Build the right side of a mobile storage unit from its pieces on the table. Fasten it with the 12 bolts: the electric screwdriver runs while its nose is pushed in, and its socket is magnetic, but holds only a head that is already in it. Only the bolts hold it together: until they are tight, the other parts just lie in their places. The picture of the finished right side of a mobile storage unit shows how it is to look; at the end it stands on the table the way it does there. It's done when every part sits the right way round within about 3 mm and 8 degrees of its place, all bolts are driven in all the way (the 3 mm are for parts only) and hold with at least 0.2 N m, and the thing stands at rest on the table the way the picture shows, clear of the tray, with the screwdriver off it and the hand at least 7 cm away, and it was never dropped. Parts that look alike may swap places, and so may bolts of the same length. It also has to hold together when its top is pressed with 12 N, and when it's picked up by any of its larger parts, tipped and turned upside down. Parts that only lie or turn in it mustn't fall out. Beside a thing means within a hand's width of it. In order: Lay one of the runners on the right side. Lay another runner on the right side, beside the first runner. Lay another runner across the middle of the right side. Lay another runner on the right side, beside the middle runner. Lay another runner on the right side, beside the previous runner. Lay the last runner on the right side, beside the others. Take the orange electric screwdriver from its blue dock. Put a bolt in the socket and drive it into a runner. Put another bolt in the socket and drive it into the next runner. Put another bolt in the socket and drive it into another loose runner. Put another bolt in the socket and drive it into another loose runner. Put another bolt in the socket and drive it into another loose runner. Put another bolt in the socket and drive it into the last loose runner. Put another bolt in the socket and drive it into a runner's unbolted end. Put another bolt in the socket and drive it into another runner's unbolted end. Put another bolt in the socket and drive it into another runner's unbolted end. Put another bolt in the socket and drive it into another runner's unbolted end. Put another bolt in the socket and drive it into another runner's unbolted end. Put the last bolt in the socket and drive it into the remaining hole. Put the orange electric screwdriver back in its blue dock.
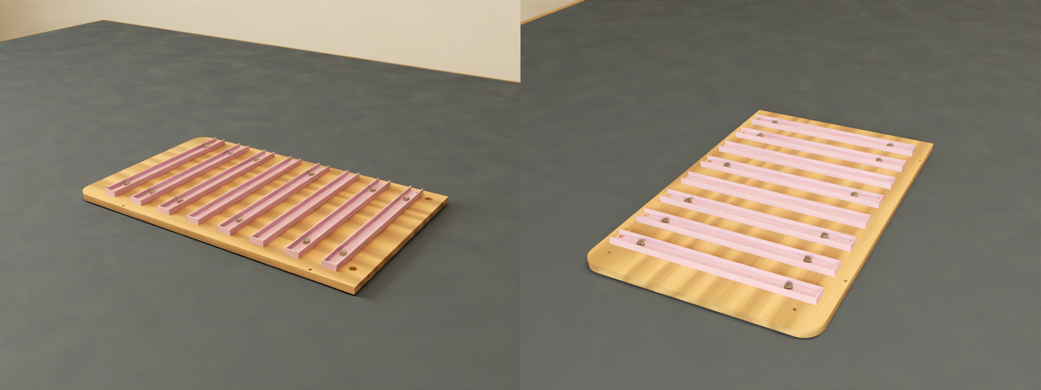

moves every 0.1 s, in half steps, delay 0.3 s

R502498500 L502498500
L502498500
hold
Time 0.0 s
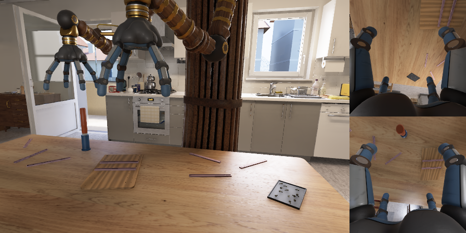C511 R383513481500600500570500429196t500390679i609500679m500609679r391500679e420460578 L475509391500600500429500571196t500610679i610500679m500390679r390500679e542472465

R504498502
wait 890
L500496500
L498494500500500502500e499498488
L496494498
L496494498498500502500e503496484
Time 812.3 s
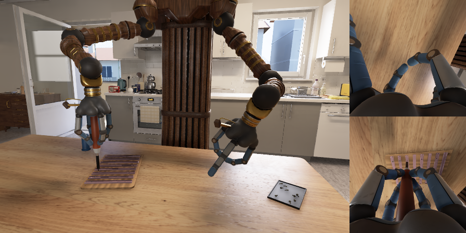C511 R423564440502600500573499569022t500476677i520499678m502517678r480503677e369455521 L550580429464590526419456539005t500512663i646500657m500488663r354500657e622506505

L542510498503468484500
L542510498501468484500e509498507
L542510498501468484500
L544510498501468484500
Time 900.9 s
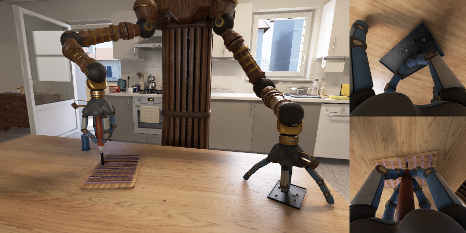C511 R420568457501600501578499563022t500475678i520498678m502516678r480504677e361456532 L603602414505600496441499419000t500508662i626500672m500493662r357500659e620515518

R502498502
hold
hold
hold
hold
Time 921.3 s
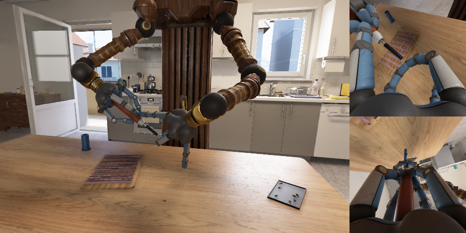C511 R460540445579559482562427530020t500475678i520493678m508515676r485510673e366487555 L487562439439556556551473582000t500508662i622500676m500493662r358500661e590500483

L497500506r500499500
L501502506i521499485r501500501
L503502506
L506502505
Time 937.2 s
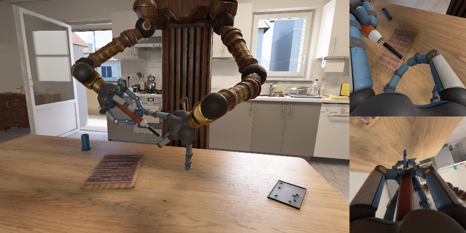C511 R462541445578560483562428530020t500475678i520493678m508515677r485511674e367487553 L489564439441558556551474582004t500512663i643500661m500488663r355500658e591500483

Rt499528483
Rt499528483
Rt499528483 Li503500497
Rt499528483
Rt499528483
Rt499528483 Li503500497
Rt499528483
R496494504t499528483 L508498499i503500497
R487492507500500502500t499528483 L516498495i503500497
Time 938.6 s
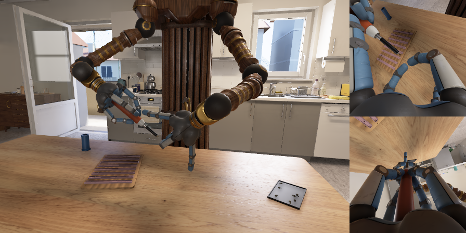C511 R457542449573567484568434531020t500475678i520493678m508515677r485511674e363482554 L496564436442560555549472583006t500512663i638500665m500488663r354500657e595498483

R454520540503492536500t499528483 L598524486492488473500
R454522540505492537500t499528483e482442476 L596526486492488475500i505500496e549488512
R454522538505492537500t499527483 L593524488492488475500i505500496
R455524536505490537500t499527483r536490468 L593524488490486475500
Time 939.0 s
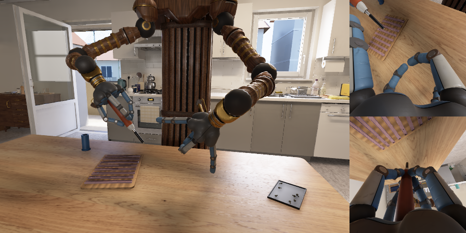C511 R445548457553584488582454534020t500475678i520493678m508515677r485511673e356470554 L517570432448572546536470588006t500512663i641500662m500488663r354500657e608498487

R454526538507490537500t499527483 L596524486490486475500
R456524538507492537500t499528483r536490469e499456464 L600522485490486475500i502500498e541484514
R457522536505492535500t499528483 L600522487490486475500
R457524534507490535500t499527483 L597522488490486477500
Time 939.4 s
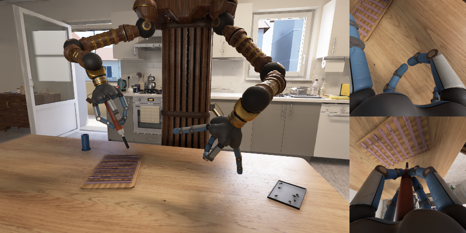C511 R434555466528596495589476538020t500475678i520493678m508514677r485511673e353459550 L539576428458584535520471593006t500512663i644500659m500488663r354500657e619497493

R461526533507492533500t499527483 L593522490490486479500e536490519
R472524522504494522500t499527483r536489469 L593524490488484479500
R489520511t499528483 L593524490486484477500
R497510506t499528483 L593524492488484477500e530494525
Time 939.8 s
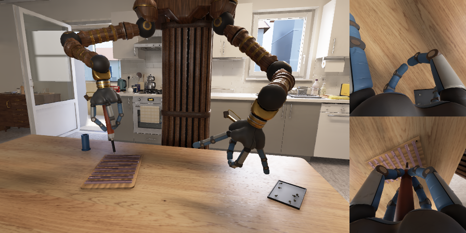C511 R424560472506600499590495543020t500475678i520493678m508514677r485511673e354452543 L558581425469591526507475597006t500512663i644500659m500488663r354500657e629494498

R500502504t499528483 L591522492488484479500
R500498502t499527483 L591522490486484481500
Rt499527483 L589524488486484481500e520496520
Rt499528483 L579522489488484481500
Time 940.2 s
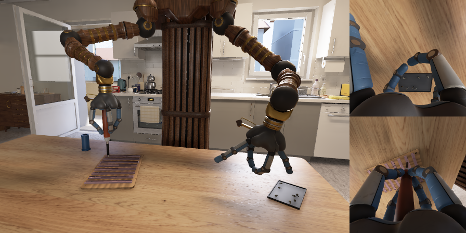C511 R422564474499600500589501545020t500475678i520493678m508514677r485511673e355453542 L580587422482597514491484598006t500512663i644500659m500487663r354500657e637493505

Rt499528483 L565520492489488483500
Rt499528483 L547514494493492489500
Rt499527483 L527506494495494493500
Rt499527483 L512502499
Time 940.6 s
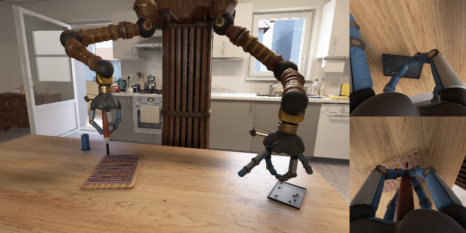C511 R422564474499600500589501545020t500475678i520493678m508514677r485511673e355453542 L601593419496600503477496597006t500512663i644500659m500487663r354500657e641493510

Rt499528483 L504500502498500498500
Rt499528483 L500498502
Rt499528483r536488469
Rt499527483
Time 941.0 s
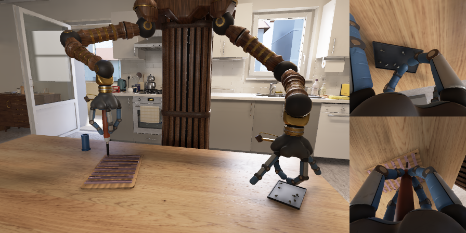C511 R422564474499600500589501545020t500475678i520493678m508514677r485511673e355453542 L605594418499600500474499597006t500512663i644500659m500487663r354500657e642494512

Rt499527483
Rt499528483
Rt499528483
Rt499528483
Rt499528483
Rt499528483
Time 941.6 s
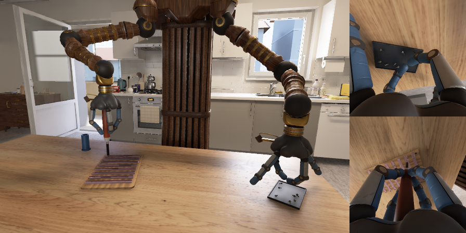C511 R422564474499600500589501545020t500475678i520493678m508514677r485511673e355453542 L605594418499600500474500597006t500512663i644500659m500487663r354500657e642494511

Rt499528483
Rt499528483
Rt499528483
Rt499528483
Rt499528483
Rt499528483
Rt499528483
Rt499528483
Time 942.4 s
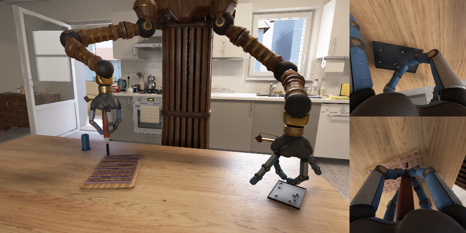C511 R422564474499600500589501545020t500475678i520493678m508514677r485511673e355453542 L605594418499600500474500597006t500512663i644500659m500487663r354500657e642494511

Rt499528483r536487469
Rt499528483
Rt499528483
Rt499528483
Rt499528483
Rt498528483i460507471
Rt498528483
Rt498528483
Rt498528483m494466474
Rt498528483
Rt498528483
Rt498528483
Rt498528483
Rt498528483
Rt498528483
Rt498528483
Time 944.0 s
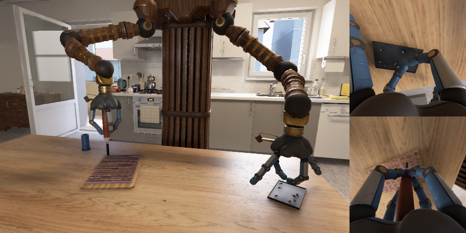C511 R422564474499600500589501545020t500475678i520493678m508514677r485511673e355453542 L605594418499600500474500597006t500512663i644500659m500487663r354500657e642494511

Rt498528483
Rt498528483
Rt498528483
Rt498528483
Rt498528483
Rt498528483r536486468
Rt498528483m493466475
Rt498528483
Rt498528483
Rt498528483
Rt498528483
Rt498528483
Rt498528483
Rt498528483
Rt498528483
Rt498528483
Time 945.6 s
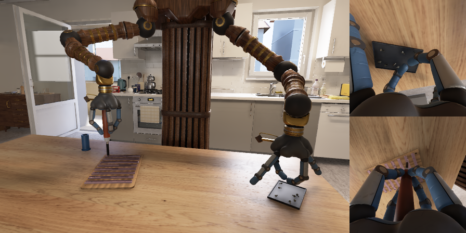C511 R422564474499600500589501545020t500475678i520493678m507514677r485511673e355453542 L605594418499600500474500597006t500512663i644500659m500487663r354500657e642494511

Rt498528483m494466475
Rt498528483
Rt498528483
Rt498528483
Rt498528483
Rt498528483
Rt498528483
Rt498528483
Rt498528483
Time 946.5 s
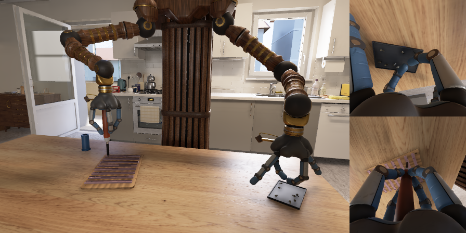C511 R422564474499600500589501545020t500475678i520493678m508514677r485511673e355453542 L605594418499600500474500597006t500512663i644500659m500487663r354500657e642494511

Rt498528483
Rt498528483
Rt498528483
Rt498528483
Rt498528483
Rt498528483
Rt498528483r537485468
Rt498528483
Rt498528483
Rt498528483m494467475
Rt498528483
Rt498528483
Rt498528483
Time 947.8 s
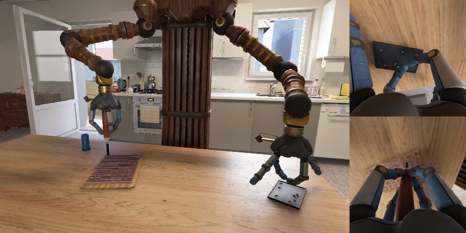C511 R422564474499600500589501545020t500475678i520493678m508514677r485511673e355453542 L605594418499600500474500597006t500512663i644500659m500487663r354500657e642494511

Rt498528483
Rt498528483
Rt498528483
Rt498528483
Rt498528483
Rt498528483
Rt498528483
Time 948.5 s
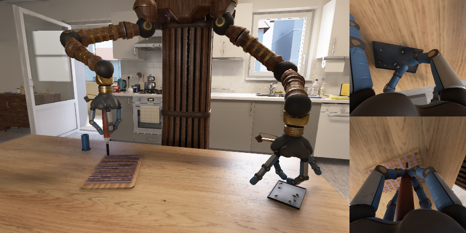C511 R422564474499600500589501545020t500475678i520493678m508514676r485511673e355453542 L605594418499600500474500597006t500512663i644500659m500487663r354500657e642494511

Rt498528483
Rt498528483
Rt498528483m494467476
Rt498528483
Rt498528483
Rt498528483
Rt498528483
Rt498528483
Rt498528483
Rt498528483
Rt498528483i461508472
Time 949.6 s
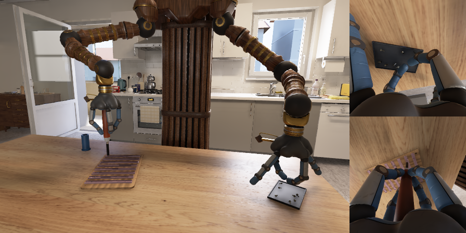C511 R422564474499600500589501545020t500475678i520493678m508514677r485511673e355453542 L605594418499600500474500597006t500512663i644500659m500487663r354500657e642494511

Rt498528483
Rt498528483
Rt498528483
Rt498528483
Rt498528483r537484468
Rt498528483
Rt498528483
Rt498529483
Rt498529483
Rt498529482
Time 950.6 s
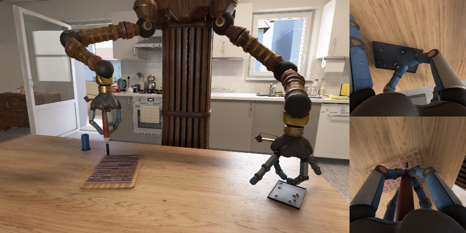C511 R422564474499600500589501545020t500475678i520493678m508514677r485511673e355453542 L605594418499600500474500597006t500512663i644500659m500487663r354500657e642494511

Rt498529482r537484467
Rt498528482
Rt498528482
Rt498529482
Rt498529482
Rt498528482
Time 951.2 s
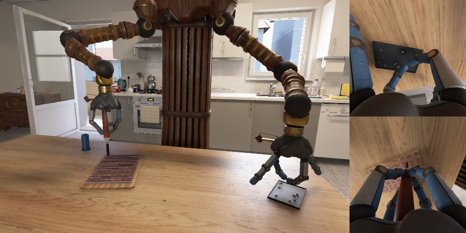C511 R422564474499600500589501545020t500475678i520493678m508514677r485511673e355453542 L605594418499600500474500597006t500512663i644500659m500487663r354500657e642494511

Rt498528483
Rt498528482
Rt498528482
Rt498528482
Rt498528482
